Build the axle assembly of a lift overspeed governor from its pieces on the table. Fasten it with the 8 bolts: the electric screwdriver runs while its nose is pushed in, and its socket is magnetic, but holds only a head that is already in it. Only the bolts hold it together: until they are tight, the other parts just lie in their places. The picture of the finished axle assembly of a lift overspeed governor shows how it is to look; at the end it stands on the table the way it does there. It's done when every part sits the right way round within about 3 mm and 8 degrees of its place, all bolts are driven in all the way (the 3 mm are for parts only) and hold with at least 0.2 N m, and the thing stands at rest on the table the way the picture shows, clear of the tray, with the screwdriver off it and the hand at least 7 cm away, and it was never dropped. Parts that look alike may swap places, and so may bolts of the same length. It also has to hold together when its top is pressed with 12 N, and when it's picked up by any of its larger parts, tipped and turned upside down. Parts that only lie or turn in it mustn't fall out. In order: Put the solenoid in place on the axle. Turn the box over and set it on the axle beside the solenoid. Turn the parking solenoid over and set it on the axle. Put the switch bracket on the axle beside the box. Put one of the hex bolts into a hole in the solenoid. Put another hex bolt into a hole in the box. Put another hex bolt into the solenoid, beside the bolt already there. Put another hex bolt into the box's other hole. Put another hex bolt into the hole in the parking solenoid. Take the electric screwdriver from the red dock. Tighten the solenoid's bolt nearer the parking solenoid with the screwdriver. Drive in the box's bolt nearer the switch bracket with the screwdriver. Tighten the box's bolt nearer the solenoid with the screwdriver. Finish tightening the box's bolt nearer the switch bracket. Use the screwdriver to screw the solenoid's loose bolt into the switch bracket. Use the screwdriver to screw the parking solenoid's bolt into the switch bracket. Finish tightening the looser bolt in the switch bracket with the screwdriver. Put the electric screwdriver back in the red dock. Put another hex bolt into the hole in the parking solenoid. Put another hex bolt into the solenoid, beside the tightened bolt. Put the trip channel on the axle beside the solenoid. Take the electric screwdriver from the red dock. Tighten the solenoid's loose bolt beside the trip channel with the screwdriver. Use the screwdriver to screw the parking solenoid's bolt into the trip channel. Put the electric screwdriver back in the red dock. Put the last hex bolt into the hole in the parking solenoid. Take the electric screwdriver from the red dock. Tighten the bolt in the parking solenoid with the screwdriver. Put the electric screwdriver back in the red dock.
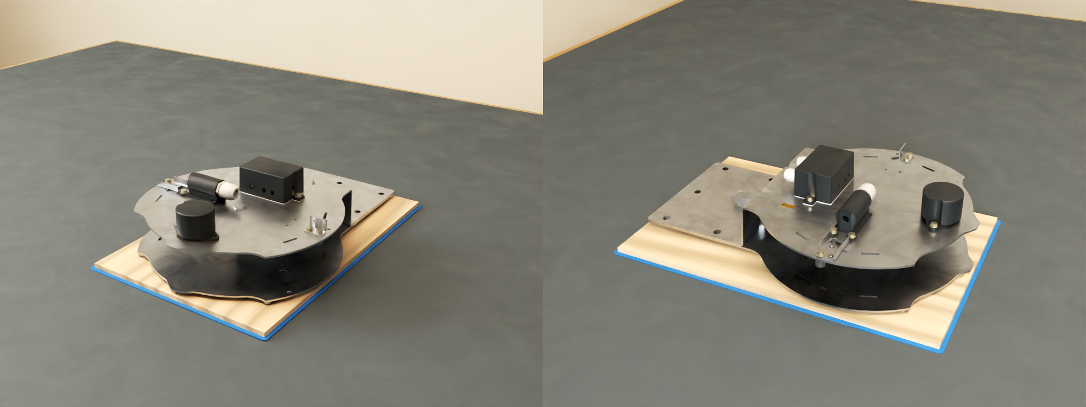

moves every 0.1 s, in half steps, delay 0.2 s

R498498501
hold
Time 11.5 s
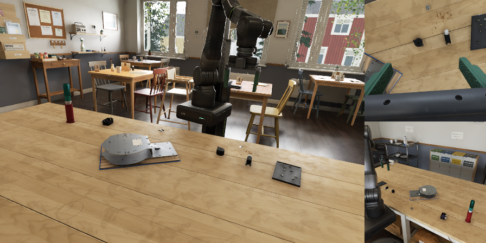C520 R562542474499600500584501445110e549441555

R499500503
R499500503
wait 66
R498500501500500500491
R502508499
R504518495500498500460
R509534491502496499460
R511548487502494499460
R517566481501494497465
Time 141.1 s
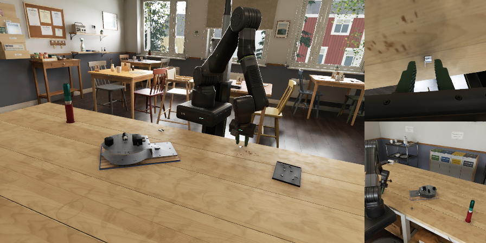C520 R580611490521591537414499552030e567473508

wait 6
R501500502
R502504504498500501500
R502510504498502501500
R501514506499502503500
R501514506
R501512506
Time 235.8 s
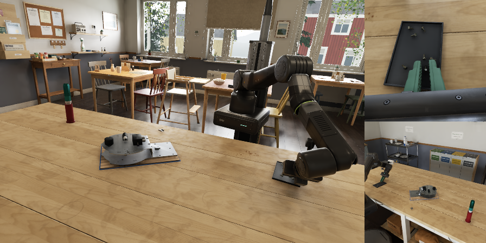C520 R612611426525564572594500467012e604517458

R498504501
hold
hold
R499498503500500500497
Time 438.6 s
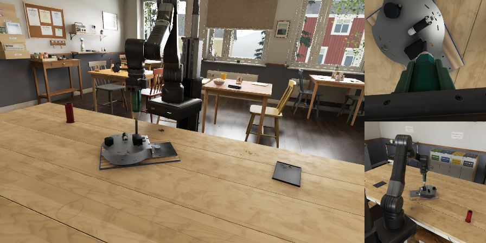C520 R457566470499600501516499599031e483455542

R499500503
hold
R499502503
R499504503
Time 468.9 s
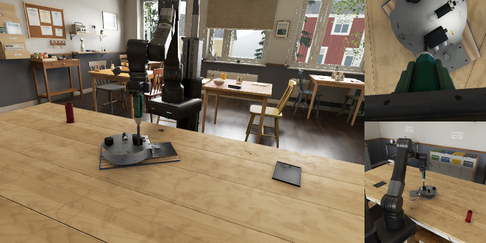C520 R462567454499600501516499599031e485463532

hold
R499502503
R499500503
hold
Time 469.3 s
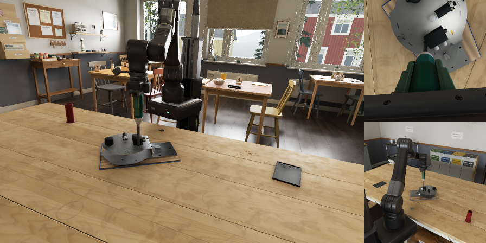C520 R462567454499600501516499599031e485463532

R499500503
hold
hold
hold
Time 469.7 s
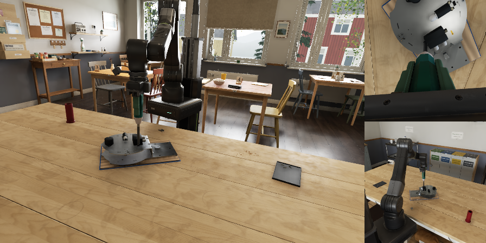C520 R462567454499600501516499599031e485463532

hold
hold
hold
hold
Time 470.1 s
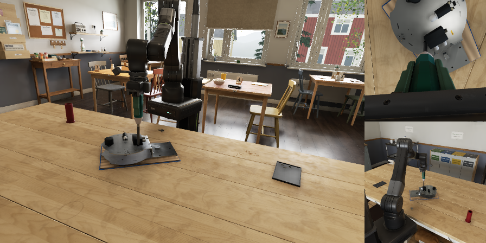C520 R462567454499600501516499599031e485463532

hold
hold
hold
hold
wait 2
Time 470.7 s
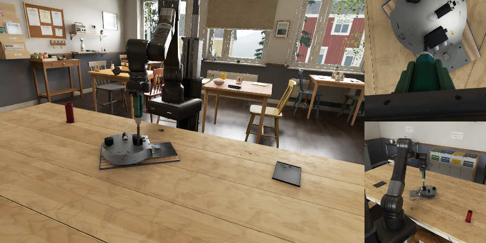C520 R462567454499600501516499599031e485463532

hold
hold
hold
hold
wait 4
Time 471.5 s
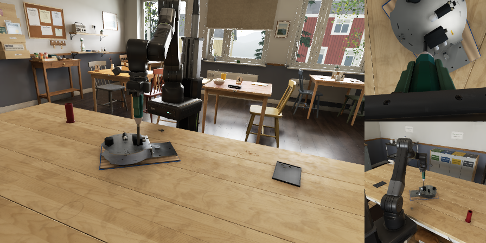C520 R462567454499600501516499599031e485463532

hold
hold
hold
hold
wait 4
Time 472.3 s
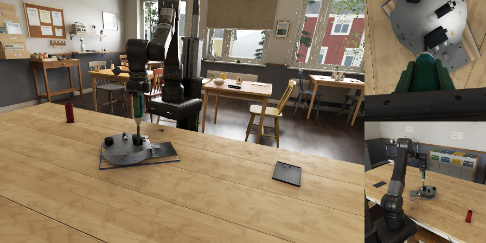C520 R462567454499600501516499599031e485463532

hold
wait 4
R499500503
hold
R499498503
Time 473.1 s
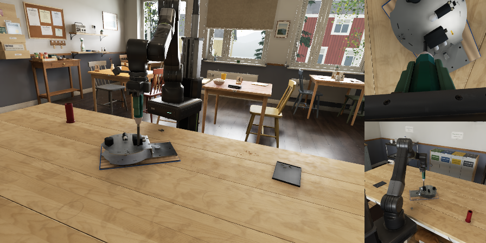C520 R462567454499600501516499599031e485463532

R499496503
R499494503
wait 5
R499498503
R497500504
hold
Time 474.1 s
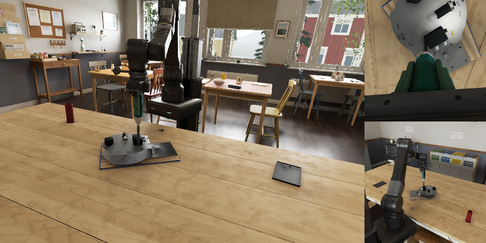C520 R462566454499600501516499599031e485463532

R499500503
hold
hold
hold
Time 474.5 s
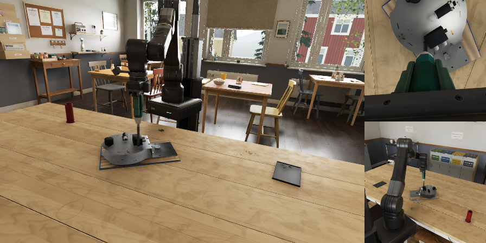C520 R462567454499600501516499599031e484463532

hold
hold
hold
hold
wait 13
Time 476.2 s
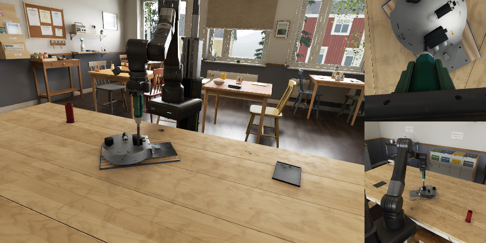C520 R462567454499600501516499599031e485463532

hold
hold
hold
hold
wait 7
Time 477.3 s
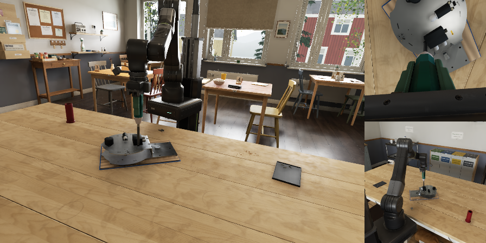C520 R462567454499600501516499599031e485463532

hold
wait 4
R499502503
hold
R499504503
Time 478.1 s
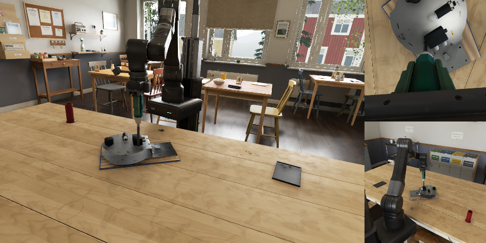C520 R462567454499600501516499599031e485463532

R499504503
R499504503
R499506503
hold
hold
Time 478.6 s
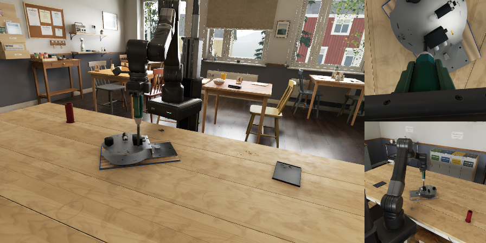C520 R462567454499600501516499599031e485463532

hold
R499502503
hold
R499500503
R499498503
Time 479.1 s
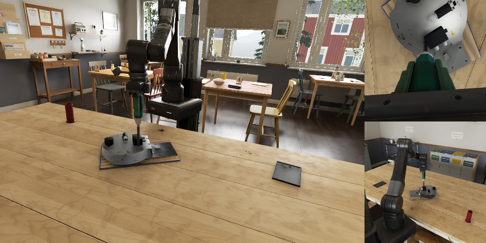C520 R462567454499600501516499599031e485463532

hold
hold
hold
hold
hold
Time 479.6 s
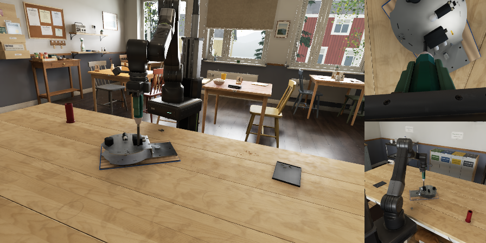C520 R462567454499600501516499599031e485463532

hold
hold
hold
hold
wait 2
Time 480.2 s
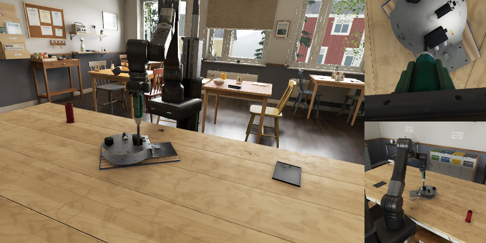C520 R462567454499600501516499599031e485463532

hold
hold
hold
hold
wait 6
